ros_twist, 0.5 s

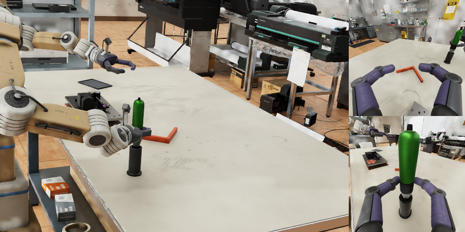R 403 -376 914, 63 75 -19, 77 -64 0, 27, tips 0 -22 145, 0 21 145. L 542 35 984, 50 -85 -18, -86 -51 0, 47, tips 0 32 130, 0 -32 130. Base. Camera -179 -1679 1457, 45 83 -33, 89 -45 8

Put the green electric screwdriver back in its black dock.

right_twist: {linear: {x: 0.002, y: 0.000, z: -0.023}, angular: {x: 0.00, y: 0.00, z: 0.00}}
right_gripper: {position: 0.012}
right_thumb: {thumb_x: 0.000, thumb_y: 0.000, thumb_z: 0.000}
right_index: {index_x: 0.000, index_y: 0.000, index_z: 0.000}
left_twist: {linear: {x: 0.000, y: 0.000, z: 0.000}, angular: {x: 0.00, y: 0.00, z: 0.00}}
left_gripper: {position: 0.048}
left_thumb: {thumb_x: 0.000, thumb_y: 0.000, thumb_z: 0.000}
left_index: {index_x: 0.000, index_y: 0.000, index_z: 0.000}
cmd_vel: {linear: {x: 0.000, y: 0.000}, angular: {z: 0.000}}
